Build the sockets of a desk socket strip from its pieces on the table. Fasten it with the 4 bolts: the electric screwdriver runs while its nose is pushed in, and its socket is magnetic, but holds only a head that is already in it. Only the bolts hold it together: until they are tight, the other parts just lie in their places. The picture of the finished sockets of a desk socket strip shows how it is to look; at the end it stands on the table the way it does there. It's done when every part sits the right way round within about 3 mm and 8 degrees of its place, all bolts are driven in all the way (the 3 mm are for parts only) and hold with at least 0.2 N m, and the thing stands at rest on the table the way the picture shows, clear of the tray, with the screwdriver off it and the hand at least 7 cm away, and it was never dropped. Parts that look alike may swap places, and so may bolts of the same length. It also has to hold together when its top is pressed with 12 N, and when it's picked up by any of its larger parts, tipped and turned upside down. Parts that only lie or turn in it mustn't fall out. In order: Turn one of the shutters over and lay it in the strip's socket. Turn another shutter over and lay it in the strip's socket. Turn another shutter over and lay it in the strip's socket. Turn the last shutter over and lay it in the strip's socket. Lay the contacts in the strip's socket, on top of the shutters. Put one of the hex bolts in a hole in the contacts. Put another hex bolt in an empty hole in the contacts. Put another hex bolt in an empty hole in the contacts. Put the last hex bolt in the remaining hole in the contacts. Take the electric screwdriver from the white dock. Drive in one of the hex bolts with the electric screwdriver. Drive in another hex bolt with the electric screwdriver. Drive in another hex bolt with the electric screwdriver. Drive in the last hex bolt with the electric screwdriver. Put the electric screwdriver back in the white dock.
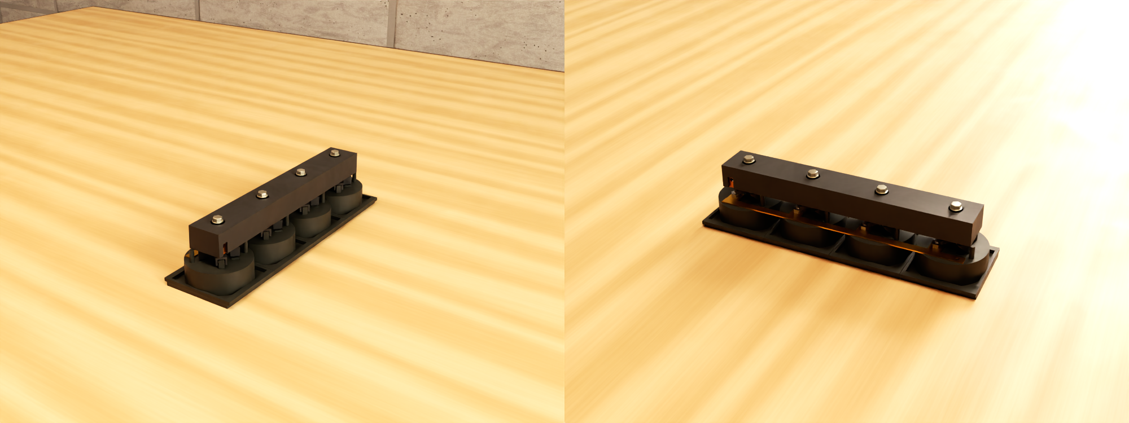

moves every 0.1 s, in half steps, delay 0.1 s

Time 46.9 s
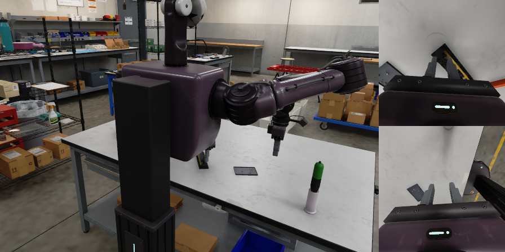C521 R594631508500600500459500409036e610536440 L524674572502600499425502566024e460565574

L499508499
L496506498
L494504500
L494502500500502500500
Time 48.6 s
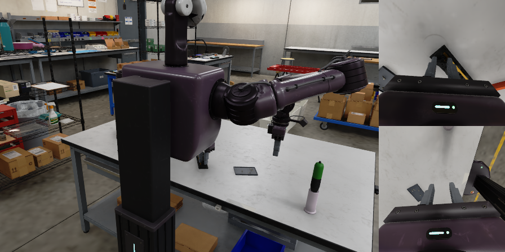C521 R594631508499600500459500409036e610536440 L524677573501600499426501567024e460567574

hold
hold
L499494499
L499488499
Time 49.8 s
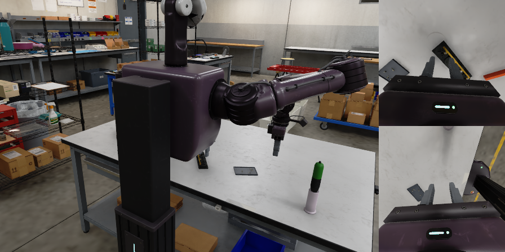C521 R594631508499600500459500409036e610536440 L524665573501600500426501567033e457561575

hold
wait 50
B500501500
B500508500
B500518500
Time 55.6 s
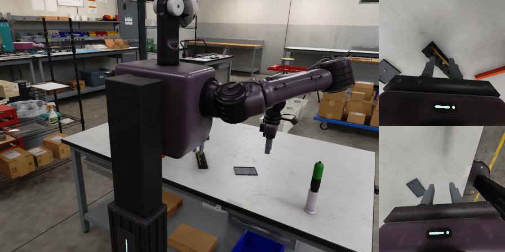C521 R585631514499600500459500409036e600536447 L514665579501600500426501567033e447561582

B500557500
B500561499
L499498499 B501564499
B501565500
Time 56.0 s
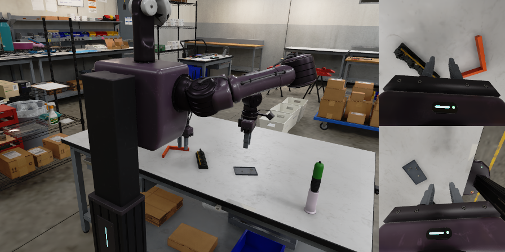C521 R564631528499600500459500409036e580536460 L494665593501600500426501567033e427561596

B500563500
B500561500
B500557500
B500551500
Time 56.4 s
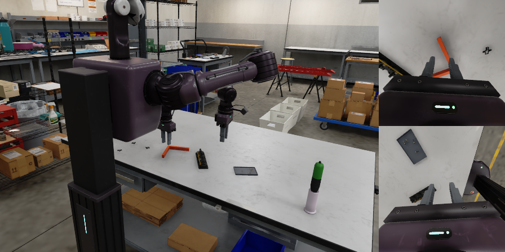C521 R541631545500600500459500409036e557536476 L470665609501600500426501568033e404561612

B500543500
B500535500
B500526500
B500516500
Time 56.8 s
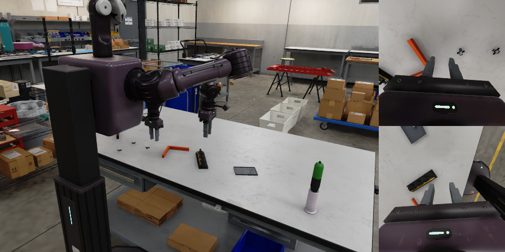C521 R524630556500600500459500409036e540536487 L454665621501600499426501568033e388561623

B500507500
hold
hold
hold
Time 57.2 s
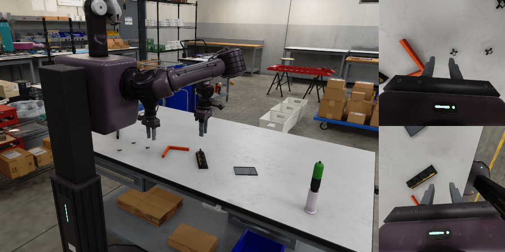C521 R521631558500600500459500409036e537536490 L450665623501600500426501568033e384561625

hold
hold
hold
hold
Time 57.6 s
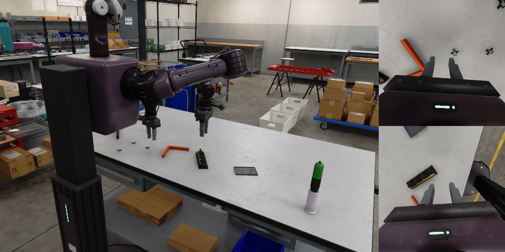C521 R521631558499600500459500409036e537536490 L451665623501600500426501568033e384561625

hold
hold
hold
hold
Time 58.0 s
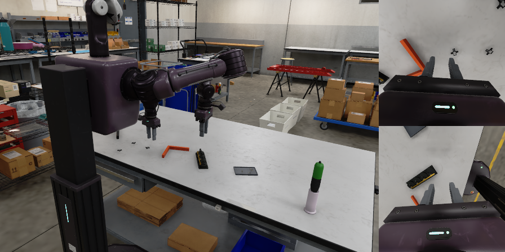C521 R521631558499600500459500409036e537536490 L451665623501600500426501568033e384561625

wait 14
L494496500500504500503
L489494500500512500500
L477488499500526500500
L466482496501542499500
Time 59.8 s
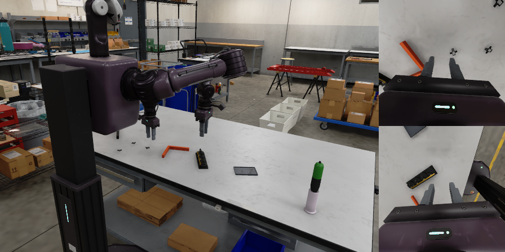C521 R521631558499600500459500409036e537536490 L448664623501600499434501575036e382560626

L456476497501556499500
L446476495500566500500e462468503
L442478496500570500500
L443482498501572501500
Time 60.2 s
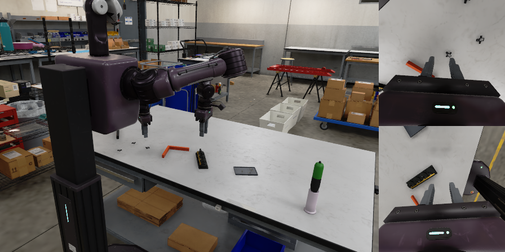C521 R521630558499600500459500409036e537535490 L439659622501600500469501595036e375555626

L445486496501572501500
L448490496500572500500
L445498496500574500500e454498494
L443506498500574500500
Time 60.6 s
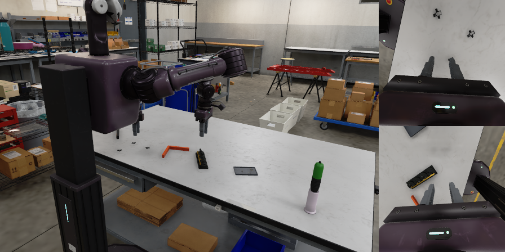C521 R521631558499600500459500409036e537535490 L428657622501600500524500597036e364550626

L441512498501572501500e449518492
L442518499501572501500
L442528496500572500500e452526490
L446532498500570500500
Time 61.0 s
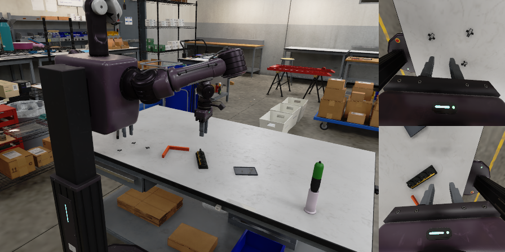C521 R521630558500600500459500409036e537536490 L415660621500600500572500569036e353552624

L452538498500562500500e464530487
L463542496500550500500
L473542495500534500500
L486538499503518500500
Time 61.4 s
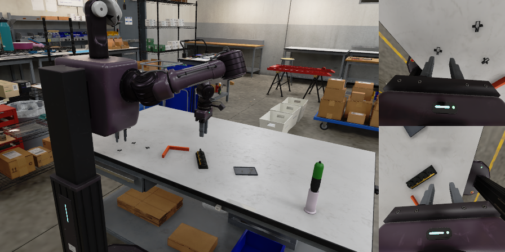C521 R521630558500600500459500409036e537537490 L405669621500600499594501533036e344559621

L493534498501508499500
L499524499500502500500
L500512497
hold
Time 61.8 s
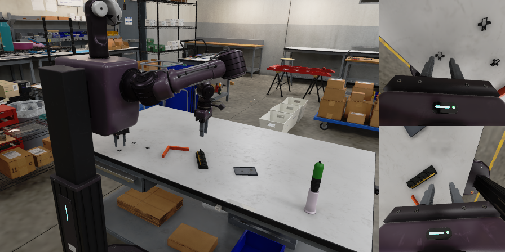C521 R521631558500600500459500409036e537537490 L404676621499600500596501528036e345561621

hold
L499498499
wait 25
L499500499
L497504497
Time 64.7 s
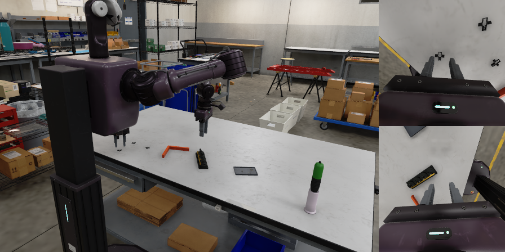C521 R521631558500600500459500409036e537537490 L404676621499600500596501528036e345562622

L496508496e497514497
Re500500506 L496508496
L494510497
L496508498
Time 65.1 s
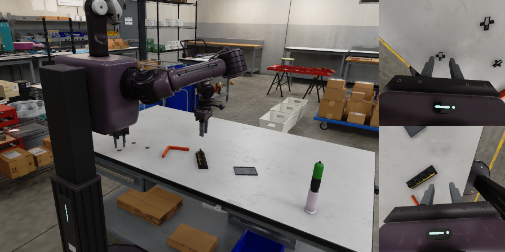C521 R521631558500600500459500409036e537536490 L404678620499600500596501528036e344564621

L497506497
L496508496
L496508498501502499500
L496508498
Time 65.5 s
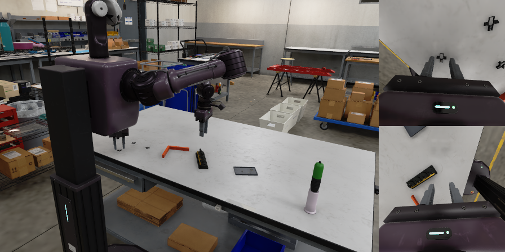C521 R521630558500600500459500409036e537537490 L403680620499600500596501528036e344565621

L496508498
L499508499
L500506500
L500506500
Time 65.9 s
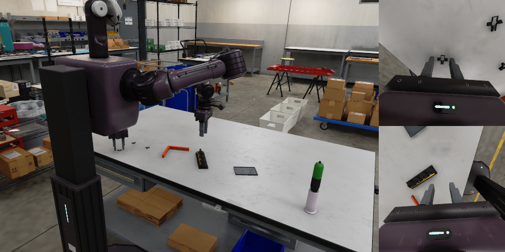C521 R521631558500600500459500409036e537537490 L403682620500600500596500527036e344566621

hold
L500502500
L500502500
L499504499
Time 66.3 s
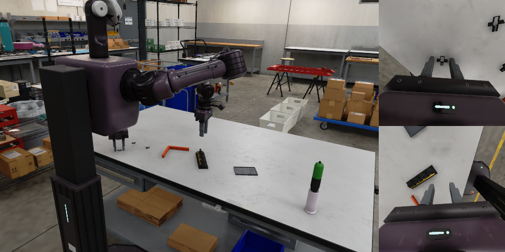C521 R521630558500600500459500409036e537537490 L403683620500600500596500527036e345566621

L499500499
hold
hold
hold
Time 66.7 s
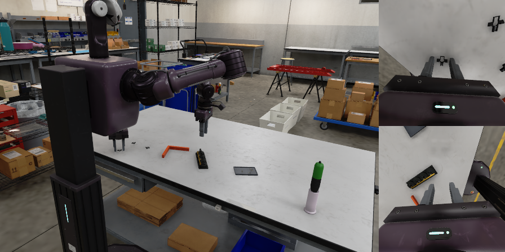C521 R521631558500600500459500409036e537537490 L403683620500600500596500527036e344566621

hold
hold
hold
hold
L500500497500500500477
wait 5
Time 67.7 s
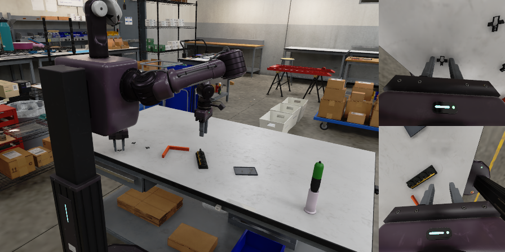C521 R521631558500600500459500409036e537537490 L403683620500600500596500527025e345567621

hold
L499496499
L499492499
L500484500
L499476499
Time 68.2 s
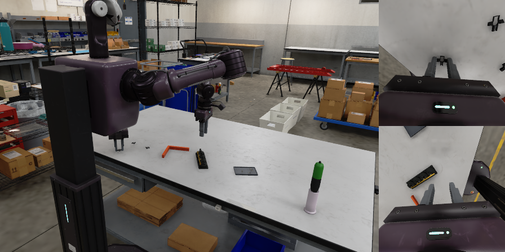C521 R521631558500600500459500409036e537537490 L403682620500600500596500527025e344566621

L499468499
L500460500
L500456500
L499456499
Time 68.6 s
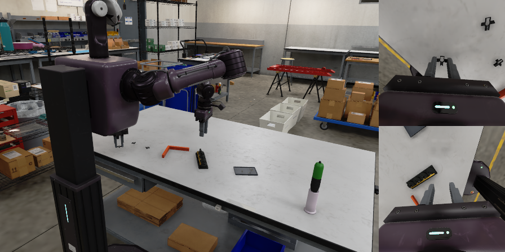C521 R521631558500600500459500409036e537537490 L403676620500600501596500527025e341564620

L497464497
L500478497
L501490499
hold
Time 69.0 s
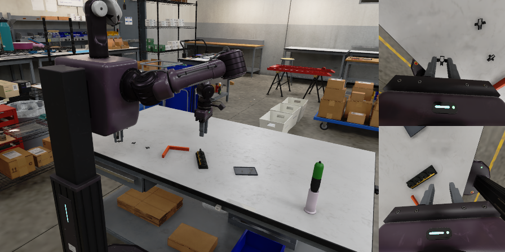C521 R521630558500600500459500409036e537537490 L403668620500600500596500527025e339561619

hold
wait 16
R499498499500500500497
R491500502504498504500 L503496494497496497500
R481502506508496509507 L509492492493490493500
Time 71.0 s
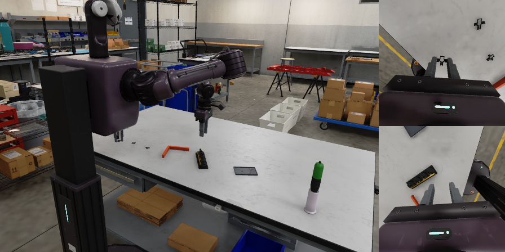C521 R521630558499600500459500409036e537537489 L403668620500600500596500527025e339561619

R466506513515490519500 L518486484486480485500
R447508519524486529500 L528480477478470476500
R428510528531482537500 L537476472470462470500
R416512536536478543500 L544472468463456466500
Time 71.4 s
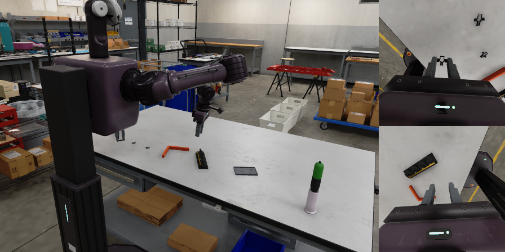C521 R513632561485598511465505407033e538541484 L407665617512599491591493541025e334561616

R411510539542478546500e503542465 L549466468458454466500
R412506537546480544500 L551464470452456468500e477502483
R414504536549482544500 L549464468449458471500
R415504535551484543500 L549462468446460474500
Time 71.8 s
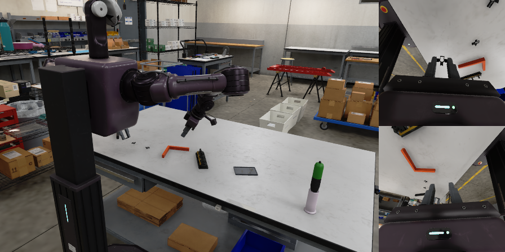C521 R495634570452581533476524406033e538550476 L418659610541586470569492572025e326562611

R417504533552486542500 L548460469443464476500
R417502531554488540500 L546460471440468476500
R419500531552490539500 L545460472437472479500
R422500531552492536500 L544458473436476480500
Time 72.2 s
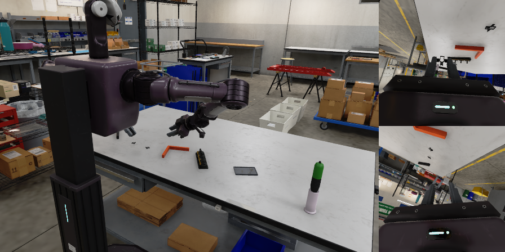C521 R474635578425540552473553420033e539564480 L430649603568555452545521587025e325566609

R427502530547496533500 L542458472434480482500
R431502526539498527500 L539458472433484483500
R440500523528498518500 L538462473438488486500
R452498522515500511500 L539468472449492489500
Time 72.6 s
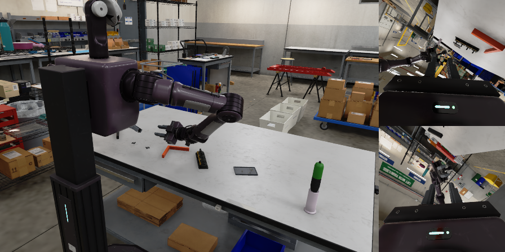C521 R460636585418508556463568437033e537577489 L438641598579523444538553576025e327571610

R468498519507500505500 L539476472465496492500
R481498512 L536488475478498493500
R490498504 L528494480489498497500e524518508
L519496485
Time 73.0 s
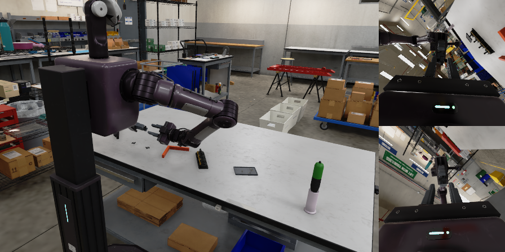C521 R453635589417500556460571441033e535583495 L447636593582500443540571558025e333580612

L510498491
hold
hold
hold
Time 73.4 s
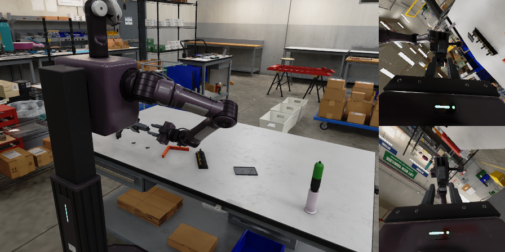C521 R452635589417500556460570441033e535583495 L449636591583500444540571559025e333580612

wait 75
R499498499
R496500501
R491502502
R488502505
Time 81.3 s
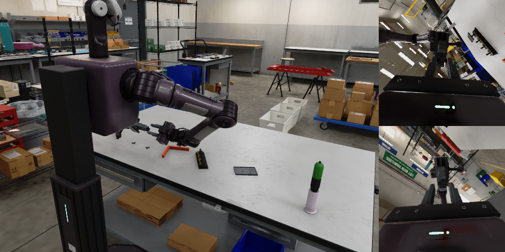C521 R452636590417500556460570441033e535583496 L449636591583500444540571559025e333580612

R486500505
R487500504
R490500504
R491500502
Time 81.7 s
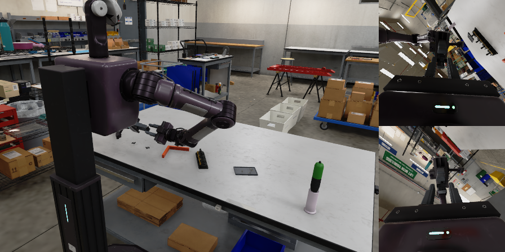C521 R449636591417500556460570441033e534585498 L449636591583500444540571559025e333580612

R494498500
hold
hold
R500498497501500501479
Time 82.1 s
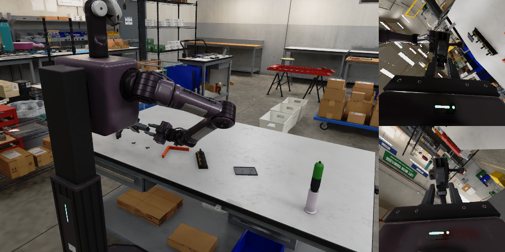C521 R448636592417500556460570441033e534585498 L449636591583500444540571559025e333580612

hold
hold
hold
R500500497
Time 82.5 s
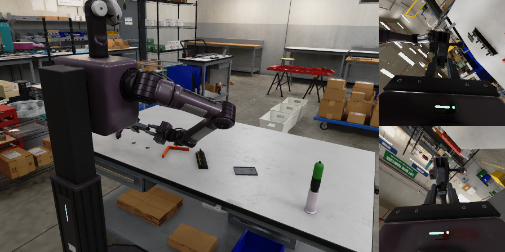C521 R448636591417499556460570442024e534586498 L449636591583500444540571558025e333580612

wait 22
L499498499500500500515
L499498499500500500511
hold
hold
hold
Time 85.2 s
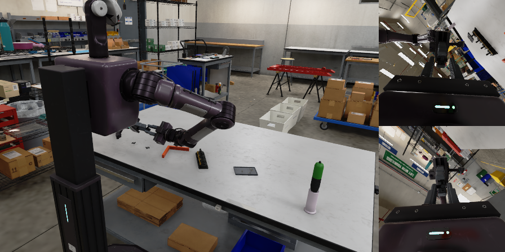C521 R448636591417499556460570442024e534586498 L449636591583501444539571559040e333580612

R504498496 L494498500
R510498491499500501500 L490498504
R520502487493500501500 L484502512500500506500
R535504484483500502500 L479506519500500511500
